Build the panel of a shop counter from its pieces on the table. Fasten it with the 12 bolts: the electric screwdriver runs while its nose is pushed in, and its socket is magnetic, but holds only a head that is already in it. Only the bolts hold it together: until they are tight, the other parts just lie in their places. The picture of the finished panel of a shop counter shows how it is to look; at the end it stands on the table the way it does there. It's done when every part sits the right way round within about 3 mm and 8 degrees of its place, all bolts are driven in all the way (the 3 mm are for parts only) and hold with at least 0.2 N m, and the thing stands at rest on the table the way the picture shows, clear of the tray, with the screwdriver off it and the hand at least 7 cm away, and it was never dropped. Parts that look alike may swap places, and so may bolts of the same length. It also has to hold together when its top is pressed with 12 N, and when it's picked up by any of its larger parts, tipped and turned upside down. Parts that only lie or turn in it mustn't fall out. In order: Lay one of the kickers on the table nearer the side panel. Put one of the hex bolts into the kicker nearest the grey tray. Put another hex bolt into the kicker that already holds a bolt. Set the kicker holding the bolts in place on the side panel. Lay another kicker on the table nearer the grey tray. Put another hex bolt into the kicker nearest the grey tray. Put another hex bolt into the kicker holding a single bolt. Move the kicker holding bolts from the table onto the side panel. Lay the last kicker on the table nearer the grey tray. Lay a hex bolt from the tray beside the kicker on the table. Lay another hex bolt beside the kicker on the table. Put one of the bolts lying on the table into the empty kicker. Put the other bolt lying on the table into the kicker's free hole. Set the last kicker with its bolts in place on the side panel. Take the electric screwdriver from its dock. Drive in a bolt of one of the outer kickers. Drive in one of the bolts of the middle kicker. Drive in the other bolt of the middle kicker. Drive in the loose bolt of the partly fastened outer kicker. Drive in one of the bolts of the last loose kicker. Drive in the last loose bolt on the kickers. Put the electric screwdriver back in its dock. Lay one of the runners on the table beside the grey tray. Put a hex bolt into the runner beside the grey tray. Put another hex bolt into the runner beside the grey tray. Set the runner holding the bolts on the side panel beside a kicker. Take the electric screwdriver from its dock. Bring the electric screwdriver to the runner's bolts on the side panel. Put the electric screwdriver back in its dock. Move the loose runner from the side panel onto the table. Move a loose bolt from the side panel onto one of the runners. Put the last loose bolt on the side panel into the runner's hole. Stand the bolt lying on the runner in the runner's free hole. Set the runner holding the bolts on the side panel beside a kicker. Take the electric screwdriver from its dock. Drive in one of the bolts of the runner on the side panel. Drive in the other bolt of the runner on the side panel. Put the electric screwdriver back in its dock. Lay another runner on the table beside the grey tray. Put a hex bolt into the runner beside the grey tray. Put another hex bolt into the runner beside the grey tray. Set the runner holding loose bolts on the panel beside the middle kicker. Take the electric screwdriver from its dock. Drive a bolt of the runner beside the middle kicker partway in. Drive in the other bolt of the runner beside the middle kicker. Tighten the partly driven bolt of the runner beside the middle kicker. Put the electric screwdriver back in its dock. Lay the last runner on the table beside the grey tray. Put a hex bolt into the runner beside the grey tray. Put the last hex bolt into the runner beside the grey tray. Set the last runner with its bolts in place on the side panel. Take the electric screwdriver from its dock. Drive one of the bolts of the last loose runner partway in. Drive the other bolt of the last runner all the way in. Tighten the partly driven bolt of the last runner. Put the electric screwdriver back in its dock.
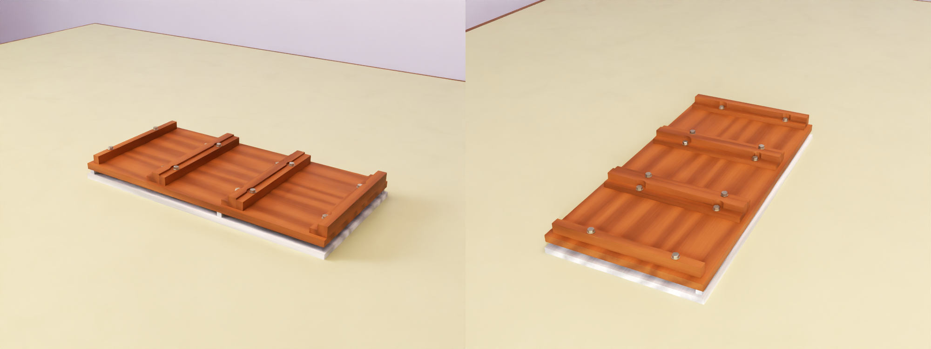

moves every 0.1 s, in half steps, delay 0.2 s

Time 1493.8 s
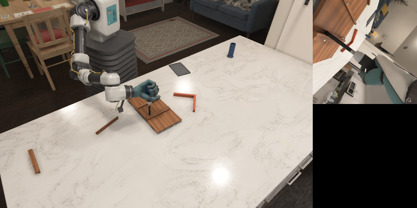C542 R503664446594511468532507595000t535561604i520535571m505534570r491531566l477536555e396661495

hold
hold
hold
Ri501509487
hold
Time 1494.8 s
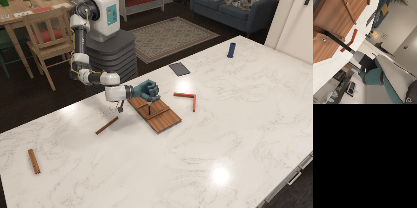C542 R503664446594511468532507595000t535561604i520535571m505534570r491531566l477536555e396661495

hold
hold
hold
Rl507511497
hold
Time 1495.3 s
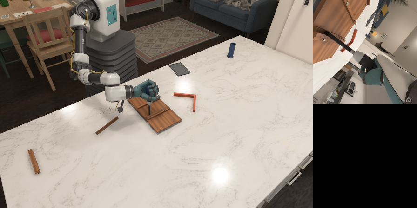C542 R503664446594511468532507595000t535561604i520535571m505534570r491531566l477536555e396661495

hold
R500502504
R502498508496500500500
R506498517488500503500
R513500532477498508500
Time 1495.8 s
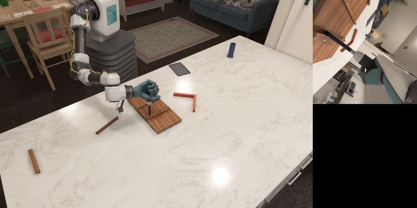C542 R503664446594511468532508594000t535561604i520535571m505534570r491531566l477536555e396661495

R517504545470498512500
R520510552465498514500
R522512552463500515500
R522514547463500515500
R518510538469500514500
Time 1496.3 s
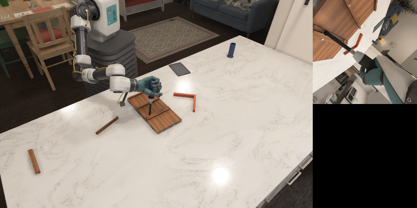C542 R508665456593513466528533590000t535561604i520535571m506534570r491531565l477536555e399667501

R512502525480500509500m500510488
R506492513
R503486505496500500500
hold
R500490504
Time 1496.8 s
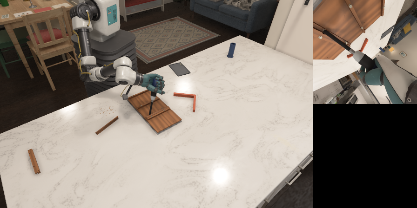C542 R510666461592514463526548584000t535561604i520535571m506534570r491531565l477536555e403671506

R500492504
hold
Rr498510487
hold
hold
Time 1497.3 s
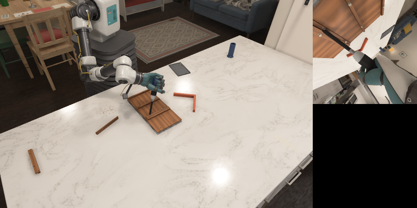C542 R510666461592513464526548584000t535561604i520535571m506534570r491531566l477536555e403671506

hold
hold
hold
hold
Rm499510488
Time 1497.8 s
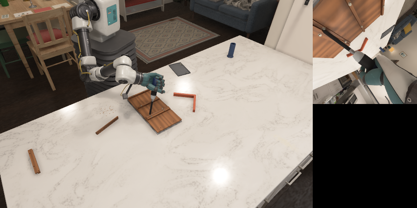C542 R510666461592513464526548584000t535561604i520535571m506534570r491531566l477536555e403671506

hold
hold
R499492503l506511497
R499486503
R503476501504500500500
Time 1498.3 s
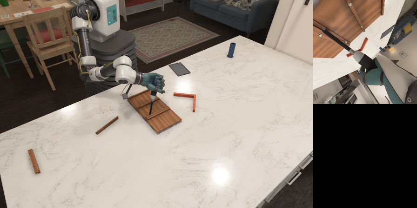C542 R510665461592513464526548584000t535561604i520535571m505534570r491531566l477536555e403671506

R508468498510500498500r499509486
R514466498517500494500
R521466497524500491500
R524472495530500488500
R530480493533500487500i500510487
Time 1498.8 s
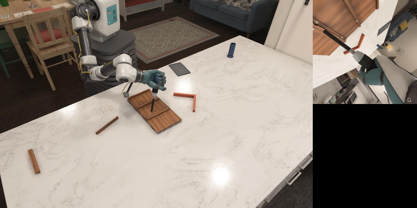C542 R513659460593514465528538588000t535561604i520535571m505534570r491531566l477536555e406668504

R527492492531500486500l506510497
R524498495528502485500
R515502500521502488500
R510502502514500491500
R504498503506500495500
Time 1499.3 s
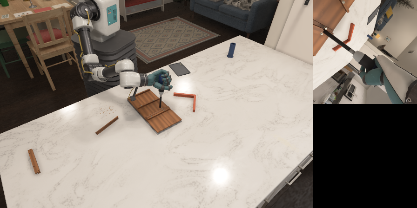C542 R519658458594511467532511594000t535561604i519535571m505534571r491531566l477536555e410666502

Ri501509487
hold
R499496503
Rm500509487
hold
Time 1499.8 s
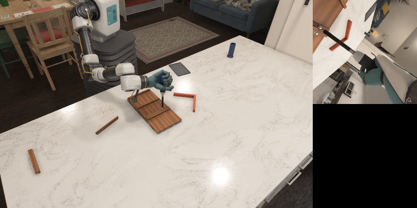C542 R520658458594509467532508594000t535561604i519535571m505534571r491531566l477536555e410666502

hold
hold
hold
hold
hold
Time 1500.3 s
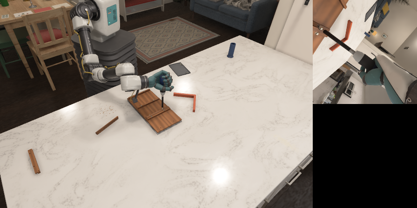C542 R520659458594509467532508594000t535561604i519535571m506534570r491531566l477536555e410666502

hold
Rr499509485
hold
hold
Rl505510497
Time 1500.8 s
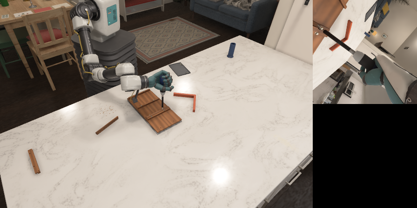C542 R520659458594509467532508594000t535561604i519535571m506534570r491531565l477536555e410666502

Ri501509487
hold
hold
hold
Rl505509496
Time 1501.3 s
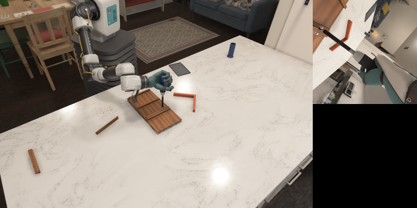C542 R520659458594509467532508594000t535561604i520535571m506534570r491531565l477536555e410666502

hold
hold
hold
Rm500510488r498510486
Rl505509497
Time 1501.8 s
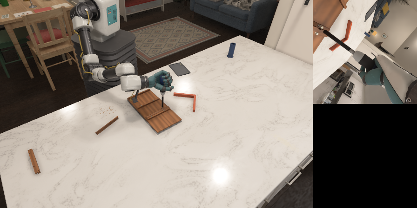C542 R520659458594509467532508594000t535561604i520535571m506534570r491531565l477536555e410666502

hold
hold
hold
hold
hold
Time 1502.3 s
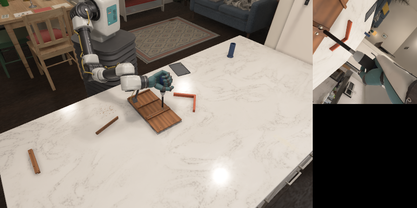C542 R520659458594509467532508594000t535561604i520535571m506534570r491531565l477536555e410666502

Rl504509497
Rr499510487
hold
hold
hold
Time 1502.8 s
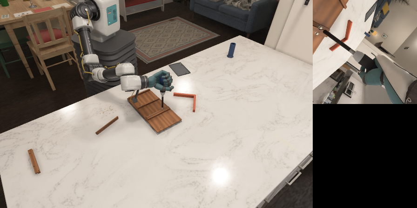C542 R520659458594509467532508594000t535561604i520535571m506534570r491531566l477536555e410666502

hold
Rm499509488
hold
hold
hold
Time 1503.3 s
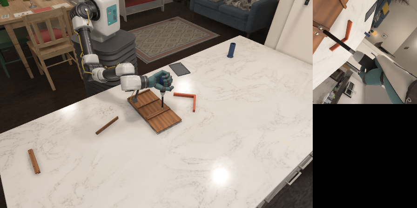C542 R520659458594509467532508594000t535561604i520535571m505534570r491531566l477536555e410666502

hold
hold
hold
hold
hold
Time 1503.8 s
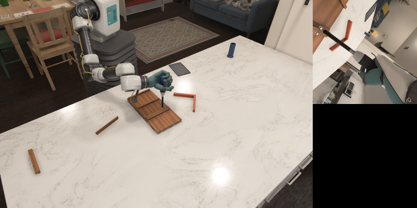C542 R520659458594509467532508594000t535561604i520535571m505534570r491531566l477536555e410666502

Rr498509486
hold
hold
hold
Rl503508496
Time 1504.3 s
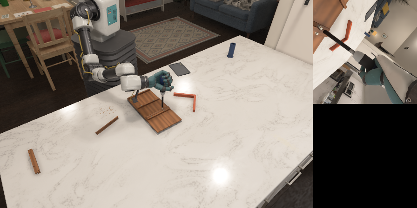C542 R520659458594509467532508594000t535561604i520535571m505534570r491531566l477536555e410666502

Rr499509486
hold
hold
hold
hold
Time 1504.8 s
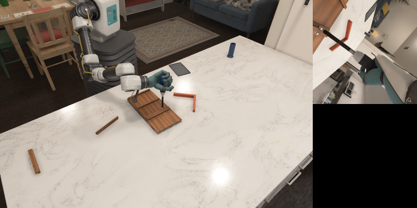C542 R520659458594509467532508594000t535561604i520535571m505534570r491531566l477536555e410666502

hold
Rm500510488
hold
hold
hold
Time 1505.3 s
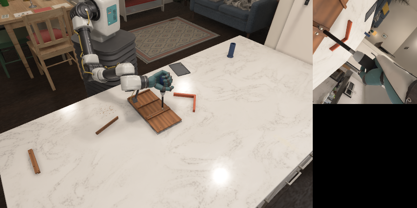C542 R520659458594509467532508594000t535561604i520535571m505534570r491531566l477536555e410666502

hold
hold
hold
hold
hold
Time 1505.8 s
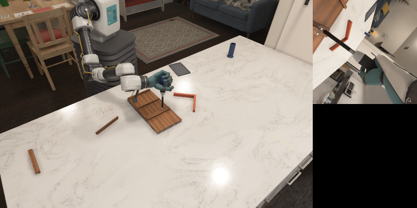C542 R520659458594509467532508594000t535561604i520535571m505534570r491531566l477536555e410666502

R502498504
R502502504
R502506504
R501508502
R499508503
R499506503
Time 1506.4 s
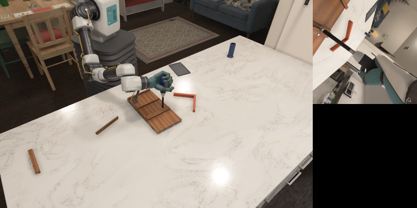C542 R520660458594509467532508594000t535561604i520535571m505534570r491531566l477536555e410666503

hold
R497504504
R497504504
Rl502507496
R497504504
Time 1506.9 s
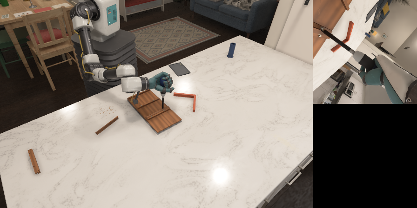C542 R520661458594510468532508594000t535561604i520535571m505534570r491531566l477536555e410667503

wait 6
Rr500509486
hold
R499504503
R501506502m500509487
R501508502
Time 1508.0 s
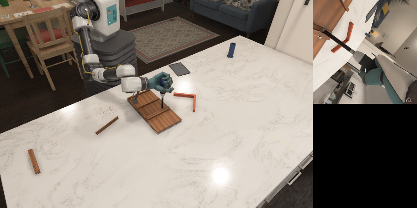C542 R520662458594510468532508594000t535561604i520535571m505534570r491531565l477536555e410667503

R500508500
R500508500
hold
R503506501m500510488r499510486
R503508501498500496500
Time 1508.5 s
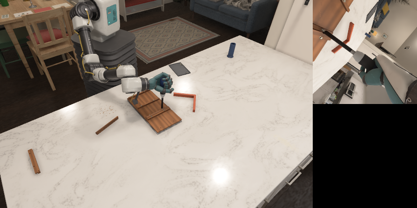C542 R520662458594511468532507595000t535561604i520535571m505534570r491531565l477536555e411666503

hold
R499506503
R499506503
R499508503
hold
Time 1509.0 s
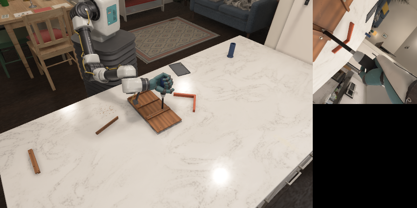C542 R521663458594511467532507595000t535561604i520535571m505534570r491531565l477536555e411667503

R499508503
Ri501510488
Rr498510486
hold
hold
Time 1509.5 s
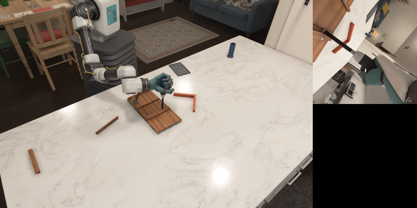C542 R521663458594511468532507595000t535561604i519535571m505534570r491531565l477536555e411667503

hold
Rm500510489
hold
hold
Rr499510487
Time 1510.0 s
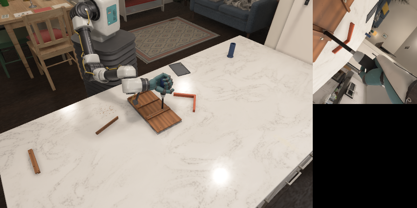C542 R521663458594511468532507595000t535561604i519535571m505534570r491531565l477536555e411667503

R501508502
hold
R499508503
R498508501
Rl503507495
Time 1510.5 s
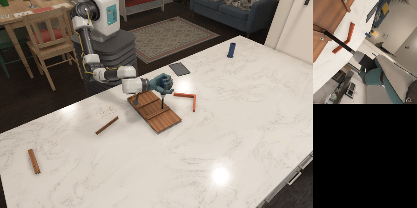C542 R521663458594511468532507595000t535561604i519535571m505534570r491531566l477536555e411667503

hold
R501510502r500510486
Ri502510488
Rm500510488
hold
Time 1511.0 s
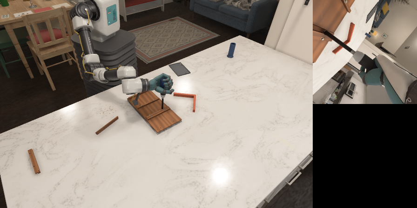C542 R521664458594511468532507595000t535561604i520535571m506534570r491531565l477536555e411667503

hold
R499508503
hold
Rr499510486
Ri501510488
